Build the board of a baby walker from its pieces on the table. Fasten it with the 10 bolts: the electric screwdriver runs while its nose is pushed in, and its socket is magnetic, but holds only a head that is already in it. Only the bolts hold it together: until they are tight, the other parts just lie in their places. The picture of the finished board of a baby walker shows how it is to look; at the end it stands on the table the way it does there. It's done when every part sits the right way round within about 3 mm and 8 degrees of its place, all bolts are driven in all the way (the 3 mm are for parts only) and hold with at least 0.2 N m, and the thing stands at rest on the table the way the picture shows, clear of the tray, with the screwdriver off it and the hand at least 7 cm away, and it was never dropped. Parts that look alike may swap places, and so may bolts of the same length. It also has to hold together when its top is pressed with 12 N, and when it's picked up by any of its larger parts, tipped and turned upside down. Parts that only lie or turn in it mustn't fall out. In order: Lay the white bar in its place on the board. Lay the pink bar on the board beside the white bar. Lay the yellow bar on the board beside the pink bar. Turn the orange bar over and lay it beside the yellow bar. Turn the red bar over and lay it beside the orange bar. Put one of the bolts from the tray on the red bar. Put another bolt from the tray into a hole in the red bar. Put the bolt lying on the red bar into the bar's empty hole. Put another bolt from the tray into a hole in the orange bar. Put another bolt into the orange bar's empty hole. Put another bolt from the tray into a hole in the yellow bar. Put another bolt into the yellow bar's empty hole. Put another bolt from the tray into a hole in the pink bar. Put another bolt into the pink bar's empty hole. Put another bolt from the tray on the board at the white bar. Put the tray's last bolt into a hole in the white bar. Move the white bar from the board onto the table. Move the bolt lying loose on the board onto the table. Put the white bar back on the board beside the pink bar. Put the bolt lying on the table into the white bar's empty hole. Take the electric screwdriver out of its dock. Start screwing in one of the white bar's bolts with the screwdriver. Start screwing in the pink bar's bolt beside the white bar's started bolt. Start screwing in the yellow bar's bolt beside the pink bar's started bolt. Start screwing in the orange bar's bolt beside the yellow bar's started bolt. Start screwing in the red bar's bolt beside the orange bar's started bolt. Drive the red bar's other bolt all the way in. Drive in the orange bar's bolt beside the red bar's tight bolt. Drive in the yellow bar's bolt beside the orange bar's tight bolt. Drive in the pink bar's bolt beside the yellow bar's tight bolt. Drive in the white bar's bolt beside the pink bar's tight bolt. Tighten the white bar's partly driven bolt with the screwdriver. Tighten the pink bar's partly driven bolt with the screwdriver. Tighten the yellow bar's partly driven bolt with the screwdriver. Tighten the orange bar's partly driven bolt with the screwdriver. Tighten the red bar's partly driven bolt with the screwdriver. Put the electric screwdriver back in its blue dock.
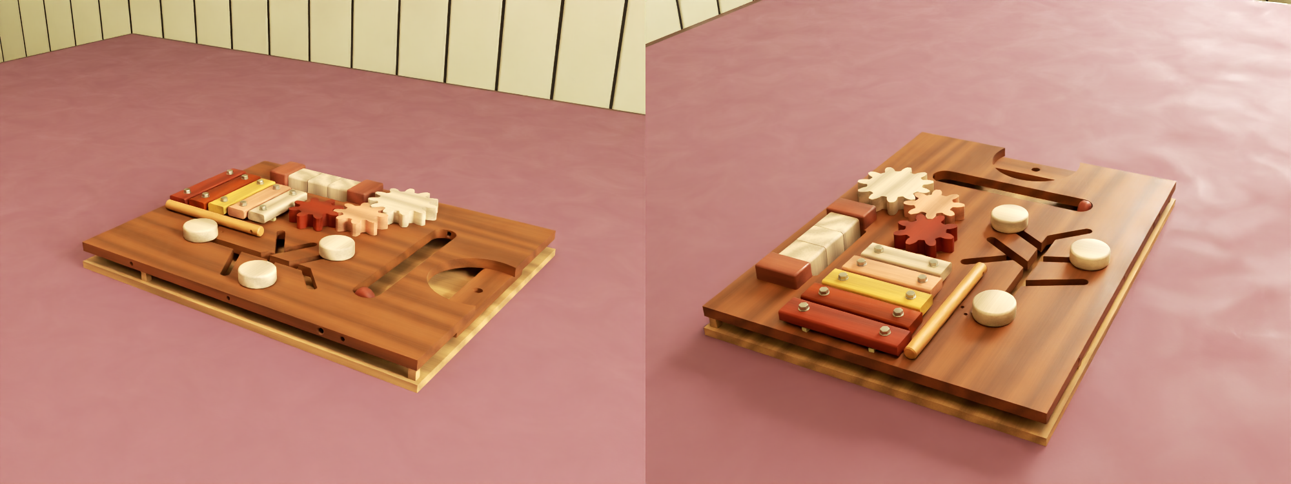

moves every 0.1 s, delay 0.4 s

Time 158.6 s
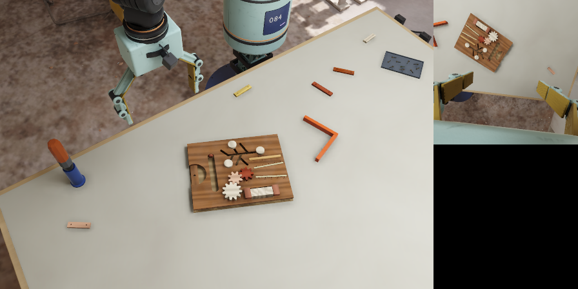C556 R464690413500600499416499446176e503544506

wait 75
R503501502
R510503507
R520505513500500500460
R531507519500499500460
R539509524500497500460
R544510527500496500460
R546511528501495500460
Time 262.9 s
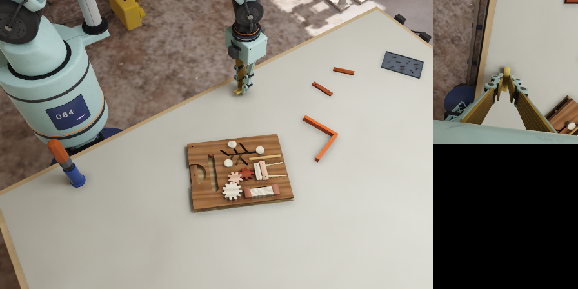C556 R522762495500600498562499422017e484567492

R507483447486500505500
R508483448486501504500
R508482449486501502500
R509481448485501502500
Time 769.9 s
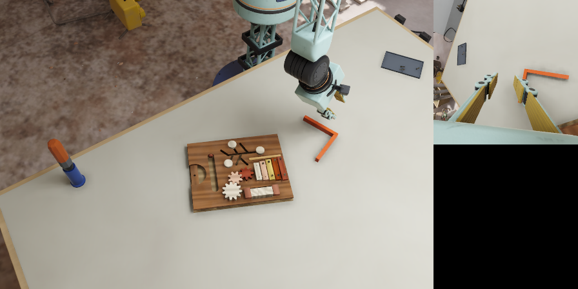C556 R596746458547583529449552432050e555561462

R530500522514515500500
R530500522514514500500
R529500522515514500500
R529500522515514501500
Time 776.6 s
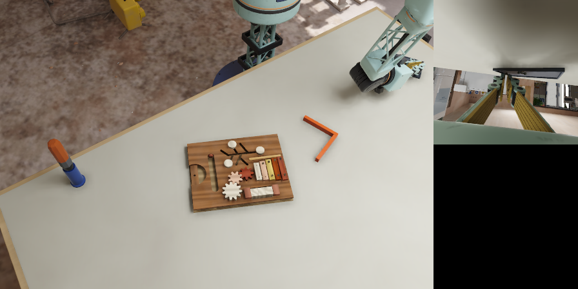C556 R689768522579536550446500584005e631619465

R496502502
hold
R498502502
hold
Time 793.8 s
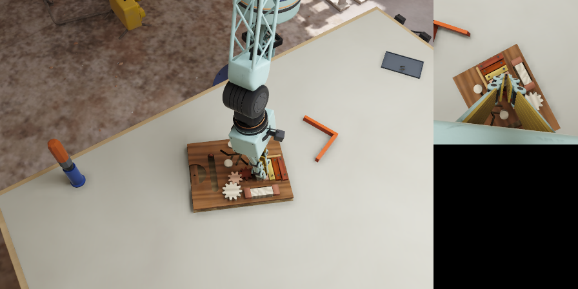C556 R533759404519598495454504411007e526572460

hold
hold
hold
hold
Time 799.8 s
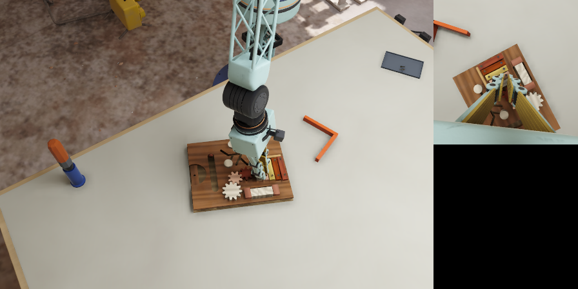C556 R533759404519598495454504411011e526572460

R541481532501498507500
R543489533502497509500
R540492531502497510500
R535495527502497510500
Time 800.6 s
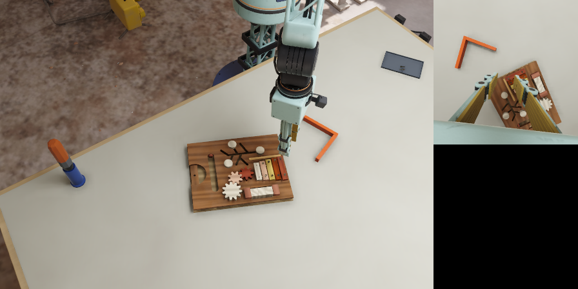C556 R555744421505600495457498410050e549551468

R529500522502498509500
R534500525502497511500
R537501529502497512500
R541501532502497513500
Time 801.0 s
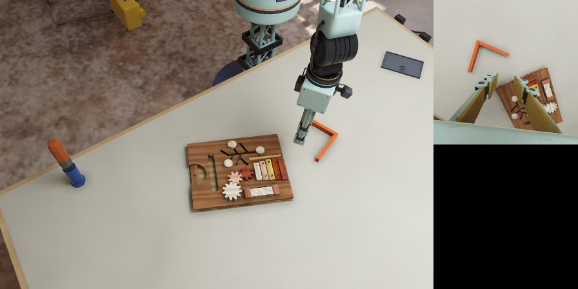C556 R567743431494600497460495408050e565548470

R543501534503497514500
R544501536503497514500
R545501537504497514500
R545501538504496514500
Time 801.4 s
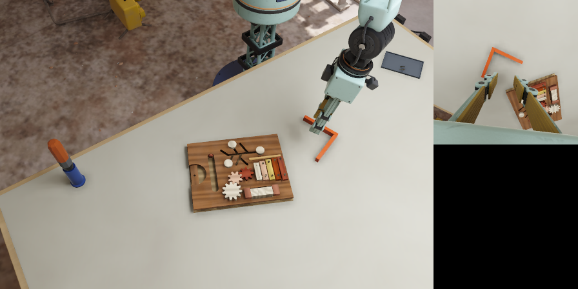C556 R581744442480598498465491407050e586547474

R545502538504497514500
R545502537504497513500
R544501535504497513500
R545502534505497513500
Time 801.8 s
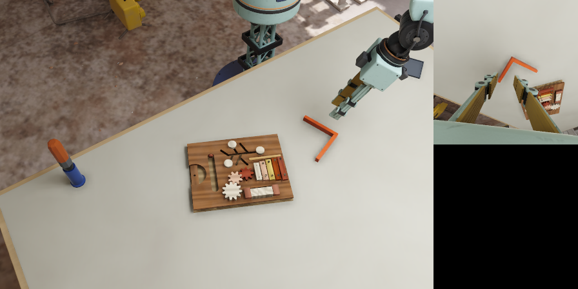C556 R599744457462592501471489405050e614551481

R545502536505498514500
R545503537505498514500
R546503538505498513500
R545502537505498513500
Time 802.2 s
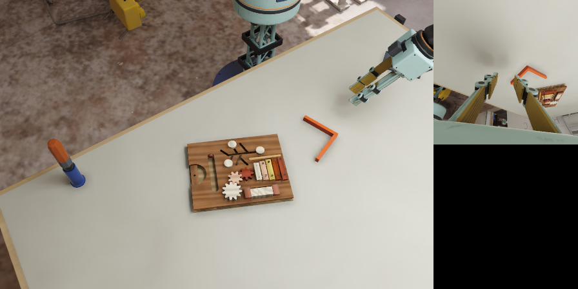C556 R618744471445584502478488403050e641559493

R544503536505498513500
R544504535505499513500
R545505535505499513500
R544506536506499514500
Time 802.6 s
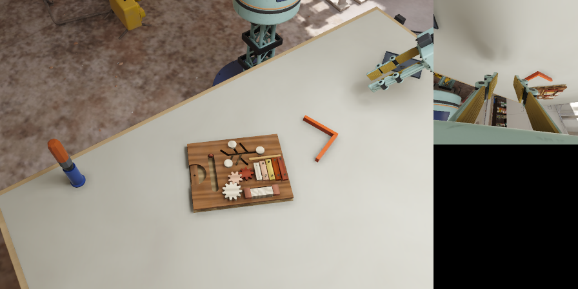C556 R637745487430571504484490402050e664571506

R543508537506499514500
R542511536505499513500
R541513535505500511500
R538519532504500509500
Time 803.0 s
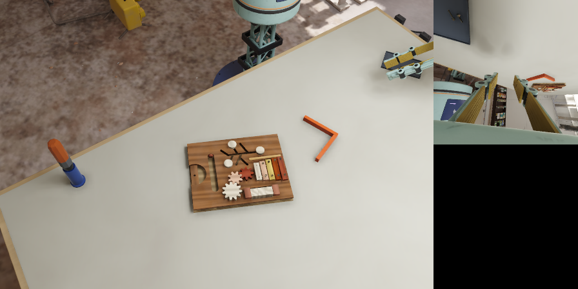C556 R655746501418557505489493401050e682587520

R534524529503500507500
R525529522502501504500
R515531513502501502500
R505527505
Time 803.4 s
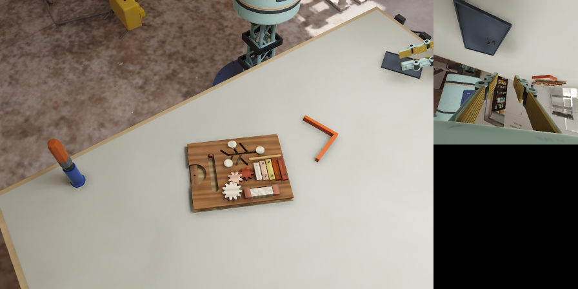C556 R671750514410543506492497400050e696609533

R501521502
R499512500
hold
hold
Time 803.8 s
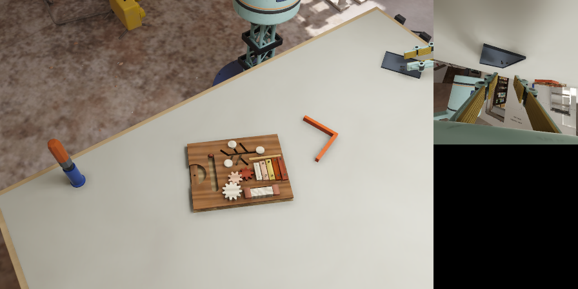C556 R682761524407536507493500400050e702629542

hold
hold
hold
hold
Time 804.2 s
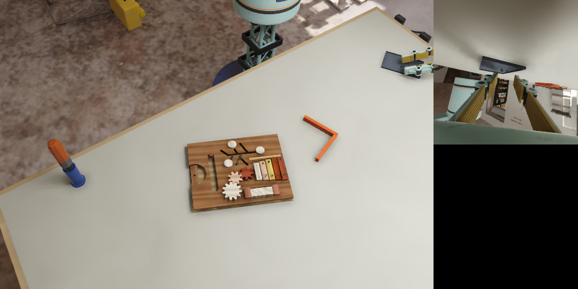C556 R682766524407536508492500400050e703635542

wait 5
R500500500500500500461
hold
hold
hold
hold
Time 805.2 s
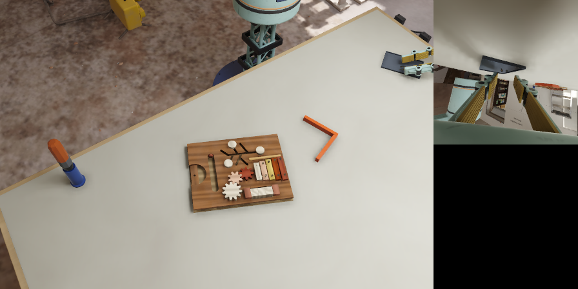C556 R682766524407537508492500400050e702634542

hold
hold
R500502500
R500504500
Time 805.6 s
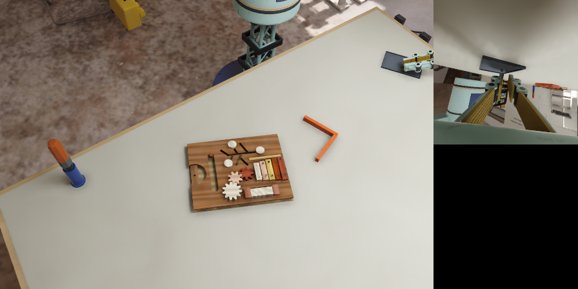C556 R682766524407537508492500400010e702634542

R500505500
R500504500
R500503500
R500502500
hold
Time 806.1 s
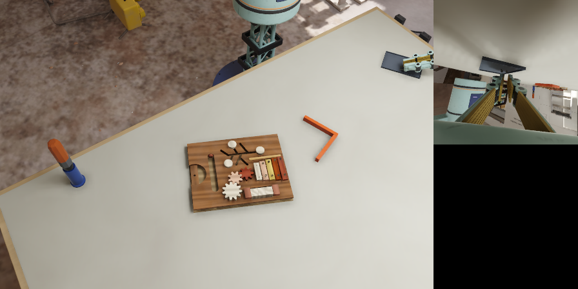C556 R682766524407537508492500400011e702635542

hold
hold
hold
hold
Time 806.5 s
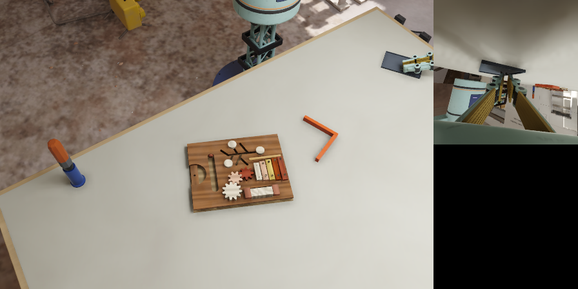C556 R682768524407537508492500400011e702636542

hold
hold
hold
hold
R500501500500500500496
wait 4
R503500500
R506500500
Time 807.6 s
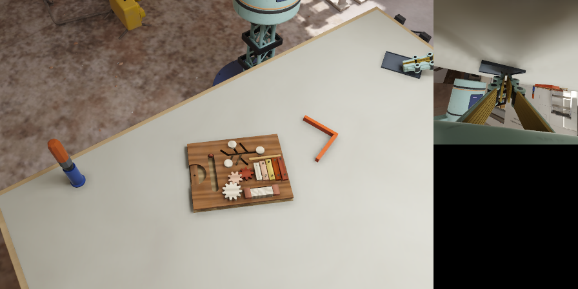C556 R682768524407537508492500400006e702636542

R510500501
R510501502
R508501502
R505501501
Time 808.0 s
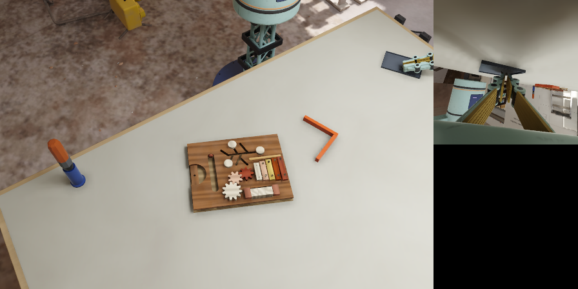C556 R682768524407536508492500400005e702637542

hold
R501500500500500500509
hold
hold
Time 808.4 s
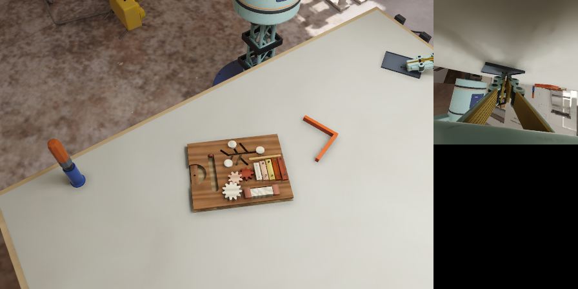C556 R686767524407537508492500400002e703638543

hold
hold
R500498500
R500496501
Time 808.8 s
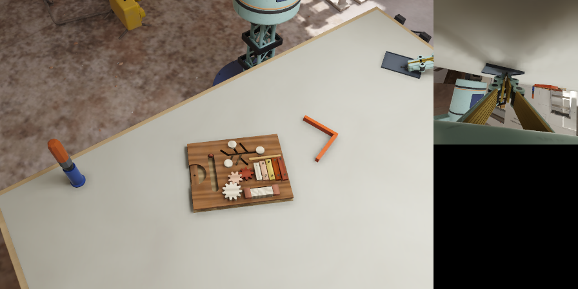C556 R687768524407537508492500400009e703639543

R499496501
R499497501500500500537
R500498500
hold
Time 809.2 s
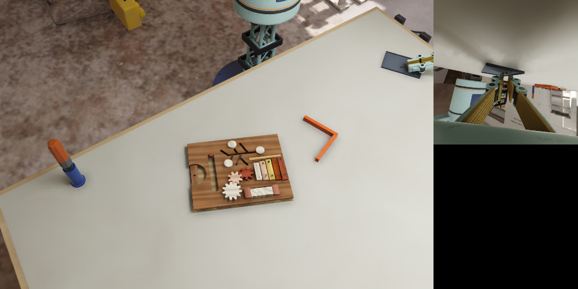C556 R687767524407537508492500400013e703639543

hold
hold
hold
hold
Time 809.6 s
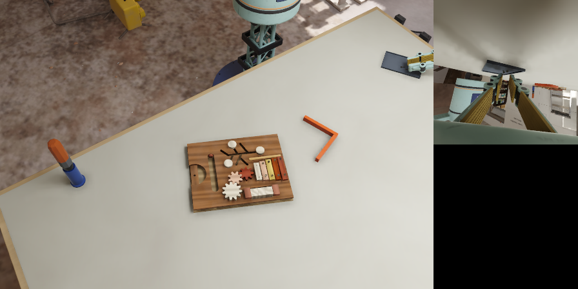C556 R687766525407537508492500400028e703637543

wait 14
R500500500500500500462
hold
hold
hold
hold
hold
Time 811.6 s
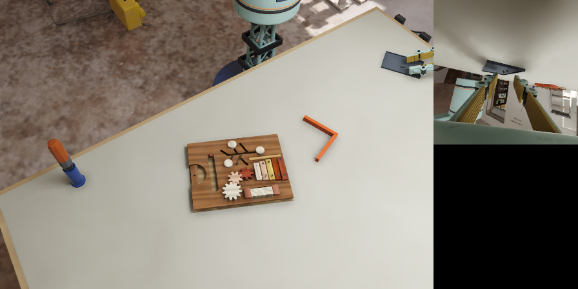C556 R687766525407537508492500400050e703637543

hold
R500502500
R500504499
R500506499
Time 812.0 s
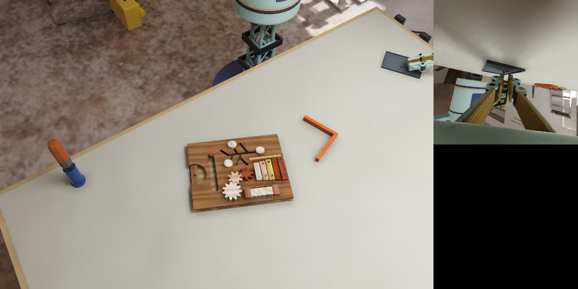C556 R687766525407537508492500400011e703637543

R500505500
R500504500
R500503500
R500502500
R500501500
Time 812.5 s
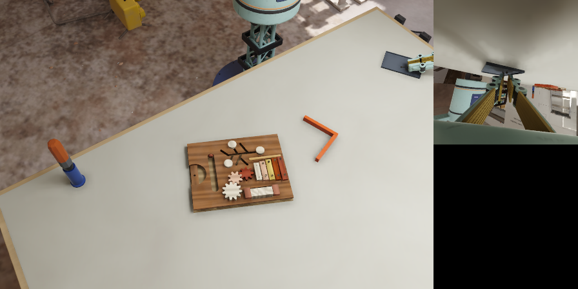C556 R687767524407537508492500400012e703639543

R500501500500500500488
hold
hold
hold
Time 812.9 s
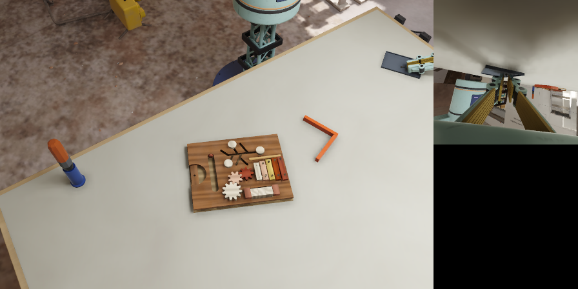C556 R687769524407537508492500400012e703640543

hold
hold
hold
hold
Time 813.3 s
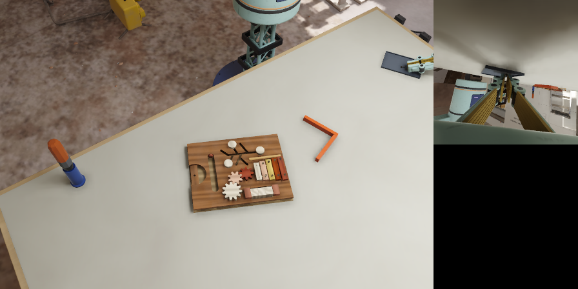C556 R687769524407536508492500400005e703641543

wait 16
R500495500
R499486499
R493475494500500498500
R483468486501500497500
R473470478503500496500
R465477472505500494500
R459484469507499492500
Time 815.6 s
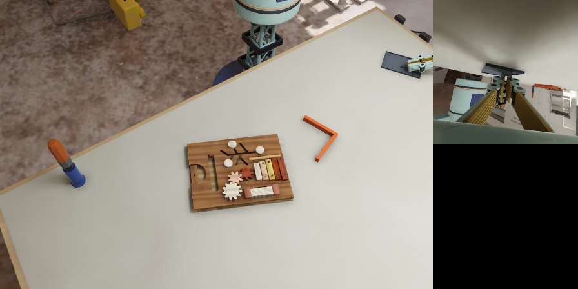C556 R686766524407536508492500400005e703638543

R457487467507498490500
R456490467507497488500
R456492467508496487500
R456495468508495487500
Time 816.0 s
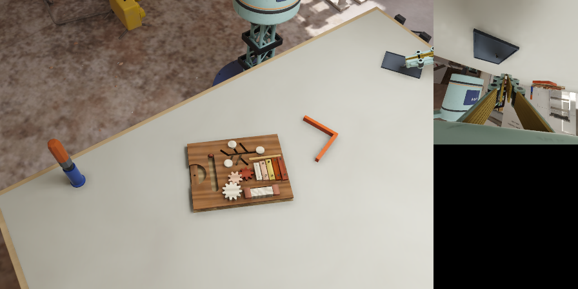C556 R677755517409542508493504400005e699618535

R456496468508495487500
R455497468507495487500
R454498467507495486500
R455499468507495486500
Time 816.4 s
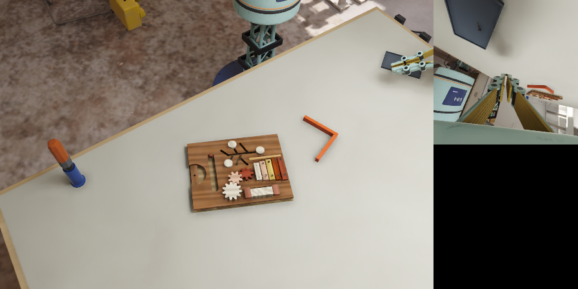C556 R661751505415552510497514401005e687598521

R455499468506494487500
R455498468505494487500
R454498468505494487500
R455498468505493487500
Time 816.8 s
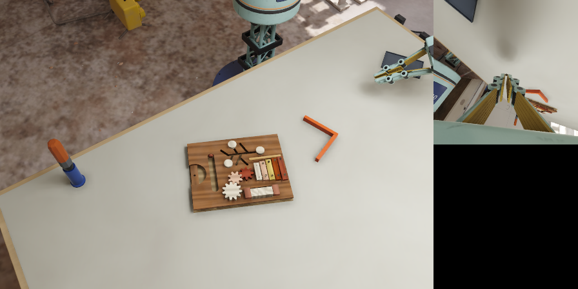C556 R640750491427567512508526404005e670582506

R455498469505493487500
R456498469504493487500
R456498467504493487500
R457498467504493487500
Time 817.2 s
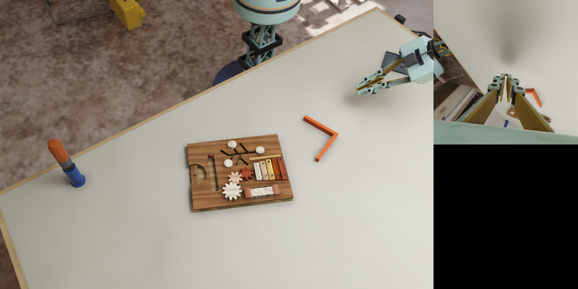C556 R622749477440579513521532408005e649570492

R457498466503493487500
R457498467502492487500
R456498467502492487500
R457498468501492488500
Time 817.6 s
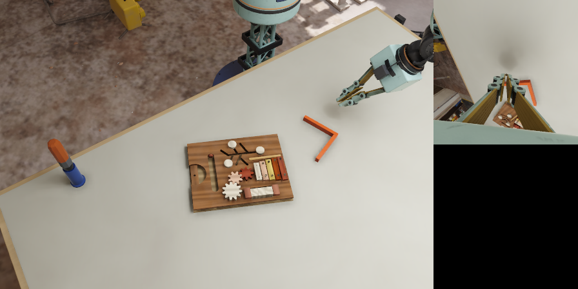C556 R603749464454588514537533413005e625561481

R457499469501493488500
R459500471501493488500
R460500473501493489500
R461499474500493489500
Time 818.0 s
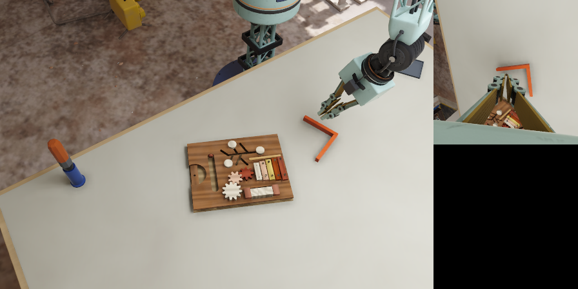C556 R585748450470594514552529419005e599556472

R462499474499493489500
R462500473499493489500
R462501472499493489500
R459503471499494490500
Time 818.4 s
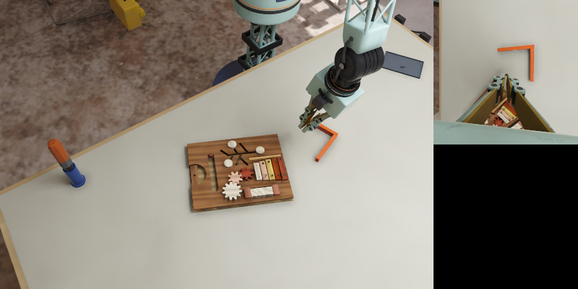C556 R568747438484598515564521426005e575555467

R456504470499494490500
R457507470498495492500
R460509471498496494500
R468512476498498497500
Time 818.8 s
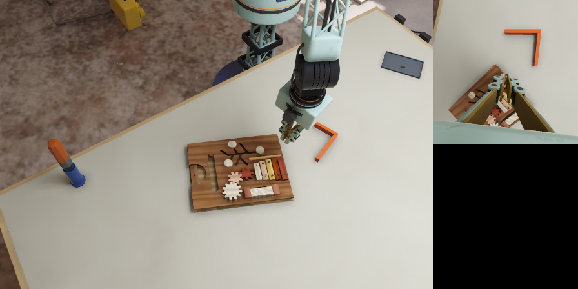C556 R552747427498599514573511433005e554557464

R477517483498499499500
R487519491498500500500
R495517497
R499511499
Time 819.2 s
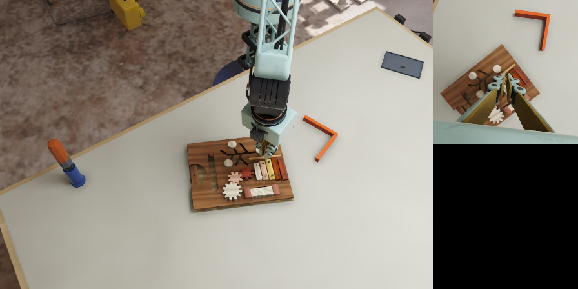C556 R534749415509599514579502439005e535565462

hold
hold
hold
hold
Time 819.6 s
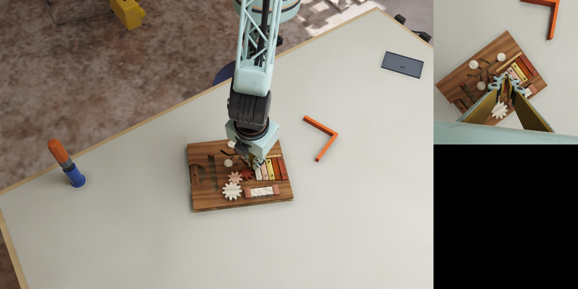C556 R527755410511598513580500439005e529573459

hold
R500501500
hold
hold
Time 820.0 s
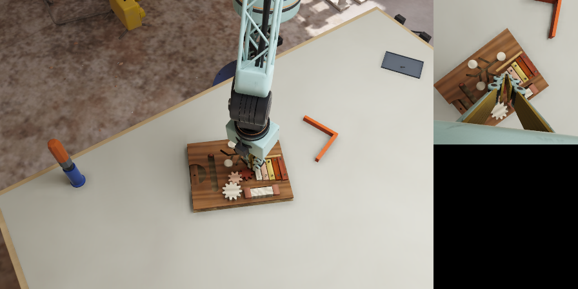C556 R527757410510599512580499439005e529573459

hold
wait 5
R500501500499500500500
hold
R500502501
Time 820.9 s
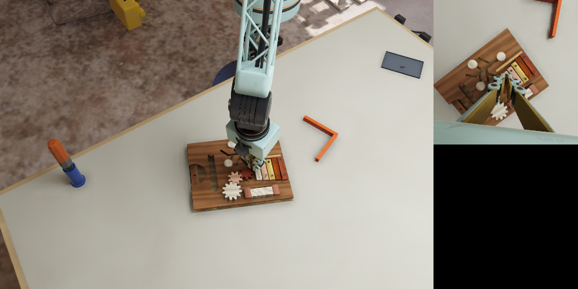C556 R527758410510599512579500439005e529574459

hold
R500502500
R500501500
R500502500
R500502500
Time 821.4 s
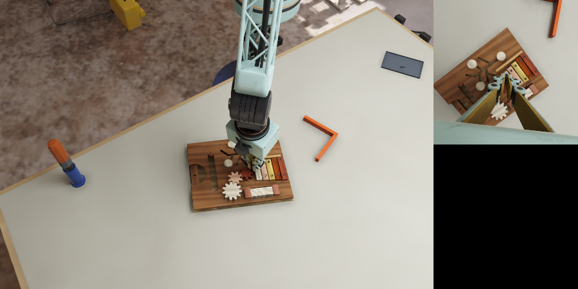C556 R527758410510599511579499439005e529573459

hold
R500501500
R500501500
hold
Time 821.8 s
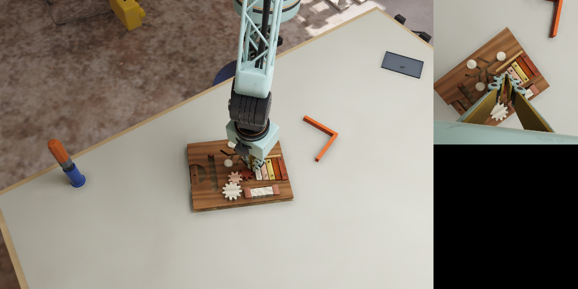C556 R527759410510599512579499439005e529574459

hold
R500500500
hold
R500501500
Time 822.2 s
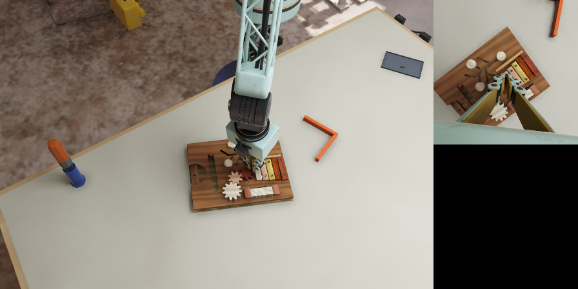C556 R527759410510599511579499439005e529574458

hold
R500501500
hold
hold
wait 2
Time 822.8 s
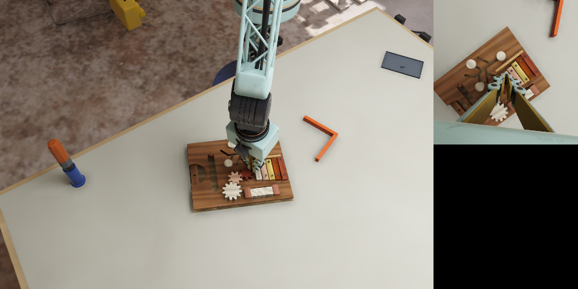C556 R527760410510599511579499439005e529575458

hold
hold
hold
R500499500
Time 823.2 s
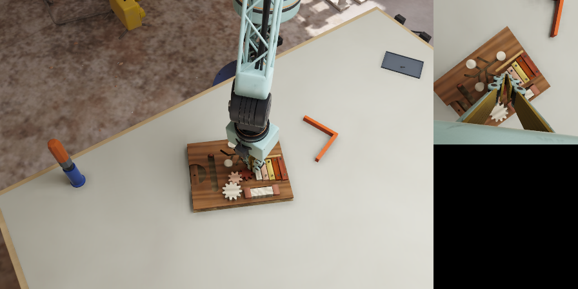C556 R527760410510599511579499439005e529575458

R500498501500500499500
hold
R500499501
R501500501
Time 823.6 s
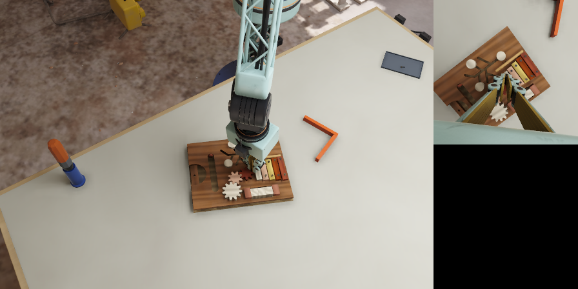C556 R527760410510599511579499439005e529575458

R501500501500500500514
R500500501500500500505
R500500500
hold
